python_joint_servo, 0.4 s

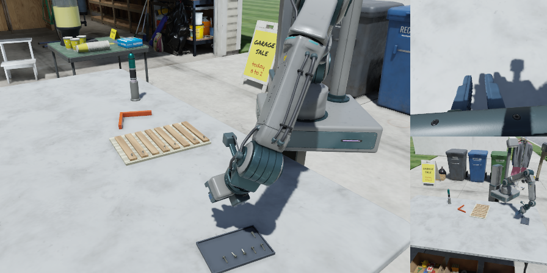R joints 9 51 -15 100 -24 59 -36, 427 -262 66, -56 -35 -75, -53 85 0, 18. Torso joints 510. Base. Camera 1093 -254 556, -89 -5 -44, -6 100 0
arm.servo_j([0.164, 0.890, -0.264, 1.741, -0.420, 1.029, -0.625])
arm.gripper.move(0.018)
torso.move(0.510)
base.move(0.000, 0.000, 0.000)

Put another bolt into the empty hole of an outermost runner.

arm.servo_j([0.096, 1.104, -0.235, 1.287, -0.379, 1.393, -0.632])
arm.gripper.move(0.012)
